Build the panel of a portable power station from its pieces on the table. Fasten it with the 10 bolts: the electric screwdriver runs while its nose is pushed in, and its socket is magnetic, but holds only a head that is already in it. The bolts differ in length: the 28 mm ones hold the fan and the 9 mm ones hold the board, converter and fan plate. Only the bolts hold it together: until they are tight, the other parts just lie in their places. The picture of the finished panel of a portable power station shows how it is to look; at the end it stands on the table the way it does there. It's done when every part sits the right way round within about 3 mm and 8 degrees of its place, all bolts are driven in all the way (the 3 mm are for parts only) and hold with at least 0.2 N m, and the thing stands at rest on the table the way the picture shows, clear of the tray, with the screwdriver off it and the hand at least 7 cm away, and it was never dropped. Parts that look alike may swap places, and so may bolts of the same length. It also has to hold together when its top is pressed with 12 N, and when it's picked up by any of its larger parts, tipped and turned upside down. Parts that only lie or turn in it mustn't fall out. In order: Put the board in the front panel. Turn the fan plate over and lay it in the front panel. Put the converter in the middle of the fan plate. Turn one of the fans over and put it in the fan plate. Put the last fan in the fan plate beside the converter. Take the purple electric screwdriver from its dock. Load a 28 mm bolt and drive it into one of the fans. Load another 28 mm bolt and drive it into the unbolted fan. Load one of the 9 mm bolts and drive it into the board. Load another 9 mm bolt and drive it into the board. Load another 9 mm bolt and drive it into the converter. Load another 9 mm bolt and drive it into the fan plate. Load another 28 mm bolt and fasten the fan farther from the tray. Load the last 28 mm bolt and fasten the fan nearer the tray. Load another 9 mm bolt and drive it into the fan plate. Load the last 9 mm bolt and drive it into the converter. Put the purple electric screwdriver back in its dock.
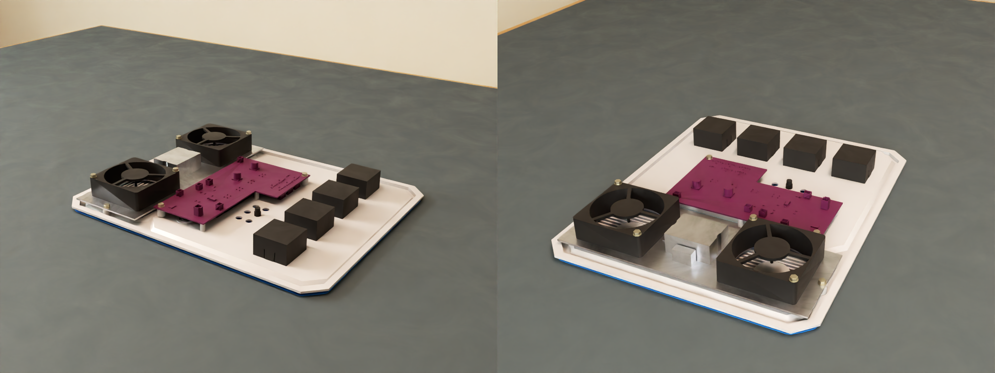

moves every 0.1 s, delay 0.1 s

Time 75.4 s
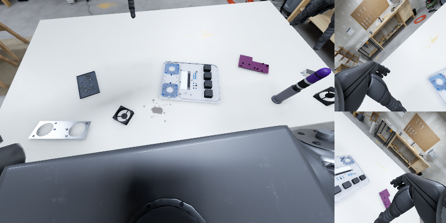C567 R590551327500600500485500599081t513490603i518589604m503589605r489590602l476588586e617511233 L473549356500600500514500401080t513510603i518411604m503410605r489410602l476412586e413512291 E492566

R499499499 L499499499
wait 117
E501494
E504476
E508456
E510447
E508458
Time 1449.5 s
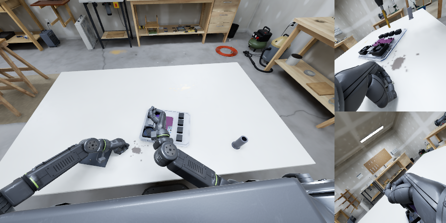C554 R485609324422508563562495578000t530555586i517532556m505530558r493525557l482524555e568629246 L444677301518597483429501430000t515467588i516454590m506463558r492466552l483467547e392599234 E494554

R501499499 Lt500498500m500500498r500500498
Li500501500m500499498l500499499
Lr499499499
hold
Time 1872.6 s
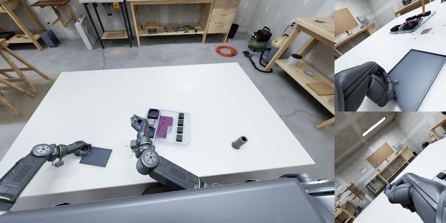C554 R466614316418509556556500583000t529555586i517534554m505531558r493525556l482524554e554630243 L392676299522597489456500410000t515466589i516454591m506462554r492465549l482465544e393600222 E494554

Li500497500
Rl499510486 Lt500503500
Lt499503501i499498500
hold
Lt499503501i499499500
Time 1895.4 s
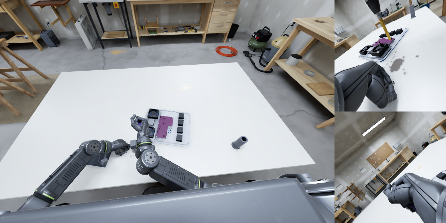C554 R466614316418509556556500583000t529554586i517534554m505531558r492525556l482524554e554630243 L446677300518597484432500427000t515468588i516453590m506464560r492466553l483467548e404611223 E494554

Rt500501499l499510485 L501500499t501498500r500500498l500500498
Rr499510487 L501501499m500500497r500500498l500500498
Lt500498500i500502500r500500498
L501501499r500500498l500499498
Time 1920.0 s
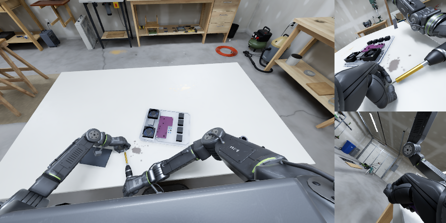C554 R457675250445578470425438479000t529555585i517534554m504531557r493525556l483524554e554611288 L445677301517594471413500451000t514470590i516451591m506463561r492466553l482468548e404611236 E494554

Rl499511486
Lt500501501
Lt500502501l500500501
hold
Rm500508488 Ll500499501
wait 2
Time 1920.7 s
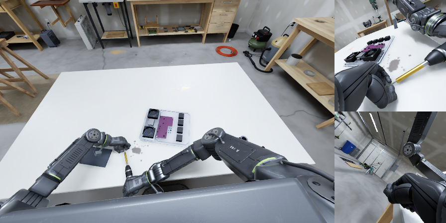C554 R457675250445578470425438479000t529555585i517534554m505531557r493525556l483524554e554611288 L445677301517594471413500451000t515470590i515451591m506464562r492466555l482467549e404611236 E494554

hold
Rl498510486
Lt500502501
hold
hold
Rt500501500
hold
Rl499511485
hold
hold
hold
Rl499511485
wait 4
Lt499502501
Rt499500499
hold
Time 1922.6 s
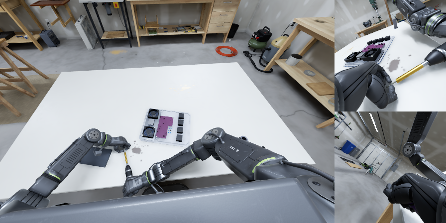C554 R457675250445578470425438479000t529555586i517534554m505531557r493525556l482524554e554611288 L445677301517594471413500451001t515470590i515451591m506464562r492466555l482467549e404611236 E494554

Ri499506494
hold
hold
hold
Rt500501500
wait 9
Ri500506494
hold
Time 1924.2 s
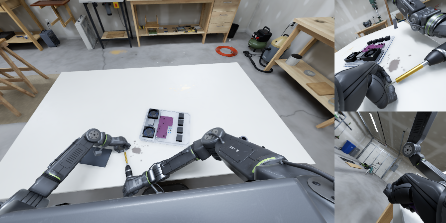C554 R457675250445578470425438479000t529555585i517534554m505531557r492525556l482524554e554611288 L445677301517594471413500451001t514471590i515451591m506464562r492466555l482467549e404611236 E494554

hold
Rl500511485
Lt500501502
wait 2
Rr499510487
Lt499502501
hold
Rl499511486
hold
Ri500506493
hold
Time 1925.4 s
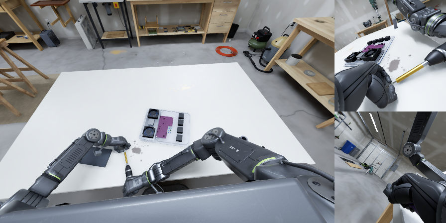C554 R457676250445578470425438479000t529555585i517534554m505531557r493525556l483524554e554611288 L445677301517594471413500451001t515470591i515451591m506464562r492466555l482467549e404611236 E494554

hold
hold
Lt499502500
Rl498510486
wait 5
Rl499511485 Lt500501501
hold
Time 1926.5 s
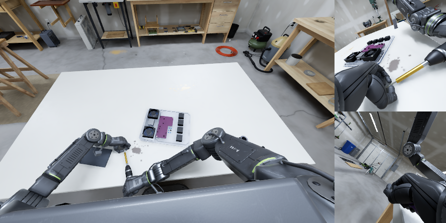C554 R457675250445578470425438479000t529555585i517534554m505531557r493525556l482524554e554611288 L445677301517594471413500451001t514471590i515451591m506464562r492466555l482467549e404611236 E494554

hold
hold
Rl499511485
hold
Lt500500501
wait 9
Rt500500499
hold
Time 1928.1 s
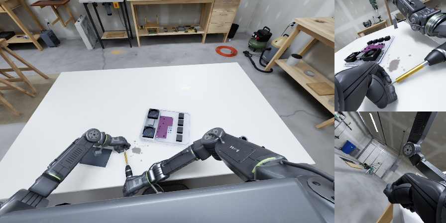C554 R457676250445578470425438479000t529555585i517534554m505531557r493525556l482524554e554611288 L445677301517594471413500451001t515470591i515451591m506464562r492466555l482467549e404611236 E494554

hold
hold
Rt500501500
hold
hold
hold
Rl500511485
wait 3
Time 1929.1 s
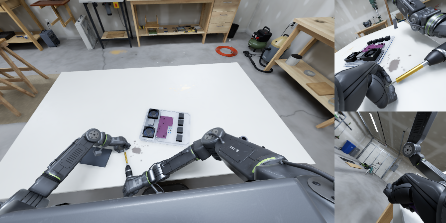C554 R457676250445578470425438479000t529555585i517534554m505531557r493525556l483524554e554611288 L445677301517594471413500451001t514470591i515451591m506464562r492466555l482467549e404611236 E494554

hold
Rl499511485
hold
R501499499t500500501 Lt500502500i500498500
R503496494
R506492488 Li500499500
R511481484499502501500l499510486 L501497499t500501501
R515469484496504502500t500501499 L501492499t500502501
R517456490492507503500 L500487502
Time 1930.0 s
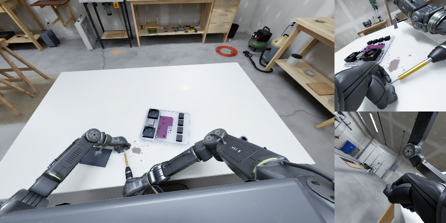C554 R458674247445578470424438479000t529554586i517534554m505531557r493525556l483524554e557612287 L445677301517594471413500451002t515471590i515449591m506463562r492466555l482467549e404611236 E494554

R517446498488510504500 L500483504t500501500
R512444509485512505500 L500480509t500500499m500500501
R505447518483514506500 L500478514r500500501
R497454527482515506500l499510486 L500477519501499500500t500499500
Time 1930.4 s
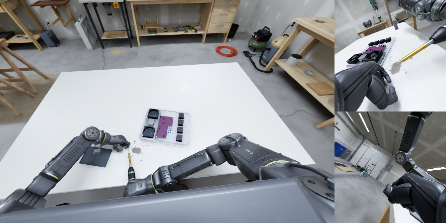C554 R463659246439573467425434493000t529555586i517534554m505531557r493525556l482524554e571614283 L444672302517594471413500451003t515473591i515449591m506463562r492466555l482467549e403609237 E494554

R491460534482515506500t499501499 L500477523501498501500e497492518
R488464539481515506500 L503479527502496501500
R488466542482515506500 L505482529504494501500
R488467544482516506500t500501499 L508485531505491502500
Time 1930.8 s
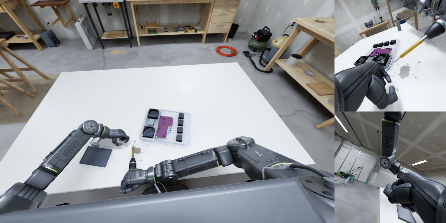C554 R460646255430562464430431518000t529555586i517534554m505531557r493525556l482524554e576614281 L444666309516595472414500450003t515472591i515449591m506464562r492466556l482467550e402608241 E494554

R489467546482516506500m500507487 L510487530506490502500
R491467548482516506500 L511489530507489502500
R492467551481516506500 L511490530507488502500
R493468553482516506500 L511491531507488502500
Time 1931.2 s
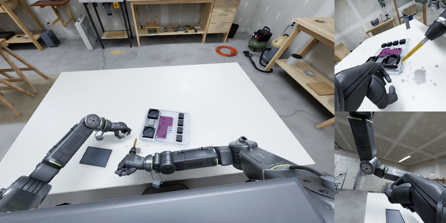C554 R456636269421550464438434543000t529555585i517534554m505531557r493525556l482524554e577615278 L446662319517596479419502442003t515472591i515449591m506464562r492466556l482467550e403608245 E494554

R494470556481516506500 L511490531507488503500
R496471558482516505500l499511486 L512490531507488503500
R498473560482516505500e482521469 L512491530507488503500
R499474561482516505500 L512491529507488503500
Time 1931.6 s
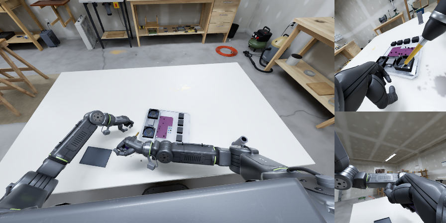C554 R453626286413538468451442564000t529555585i517534554m505531557r493525556l482524554e576618274 L450659329517598488427504432003t515472591i515449591m506464562r492466556l482467550e406609249 E494554

R501476561482516505500 L512491529507488502500
R502478562481516506500 L512491529507488502500
R504481564481517505500i499506494 L512491529507488502500
R505483565481517505500 L512491530508488503500
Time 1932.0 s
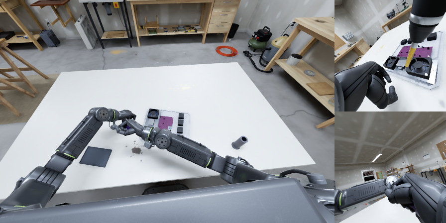C554 R452617305407528476465454581000t529555585i517534554m505531557r493525556l482524554e568624265 L453657338515599496436507424003t515472591i515449591m506464562r492466556l482467550e410610252 E494554

R507485565482516505500t499500500 L512491529507488503500
R508486564482516505500m500508488e457500498 L512491529507488503500
R510486564482516504500e464495509 L513491528507488503500
R510487564482516504500i500506494e471491518 L512492527507489502500
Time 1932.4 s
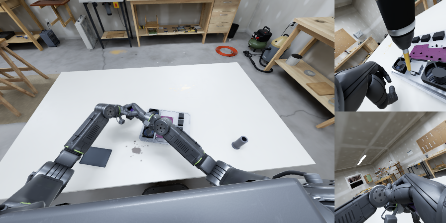C554 R454612325403519486481470593000t529555585i517534554m505531557r493525556l482524554e555626261 L456654348512599505446511417003t515472591i515449591m506464562r492466556l482467550e414612257 E494554

R511488564482515504500e478487526 L511493525507490502500
R511492560483514504500e485486529 L509496522506491502500
R512496553485513504500e489486528 L509500519505492502500
R510502541489510503500r498510488e494489522 L506505514
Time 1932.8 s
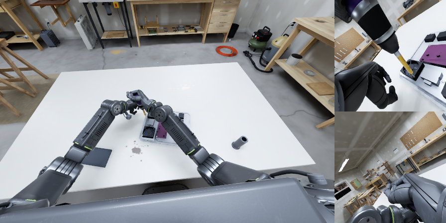C554 R457608345401512498497488599000t529555586i517534554m505531557r493525556l482524554e549623267 L459652357509599513455516412002t515472591i515449591m506464562r492466556l482467550e420613260 E494554

R507507527493508502500e498492516 L505507509502496501500
R504510515496505500500 L503509505
R502511506e504496508 L502509502
R502508502 L501507500
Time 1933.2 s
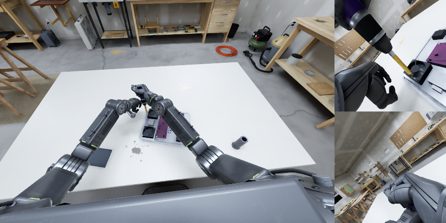C554 R459610356401509506506498600000t529555586i517534554m505531557r492525556l482524554e548620273 L460654360507599515459517410002t515472591i515449591m506464562r492466556l482467550e424614262 E494554

hold
Rt500501499
Rr499510488
R500499499499500499500 L500500499
